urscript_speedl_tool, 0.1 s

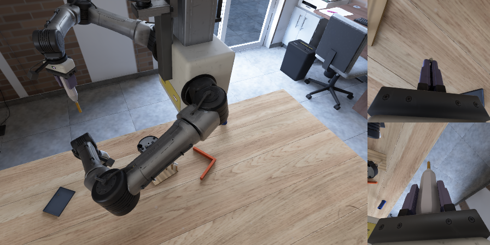R -444 540 702, -1 100 0, -93 -1 37, 34. L -306 843 464, 36 89 -29, -62 0 -79, 2. Base. Camera 1701, 1 73 68, 100 -2 0

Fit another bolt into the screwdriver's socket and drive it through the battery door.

speedl(in_tool([0.122, -0.188, 0.024, 0.00, 0.00, 0.00]), a=5) # right
rq_move(255) # right
speedl(in_tool([0.040, -0.004, -0.031, 0.63, 0.53, -0.92]), a=5) # left
rq_move(247) # left
set_base([0.000, 0.000, 0.00])
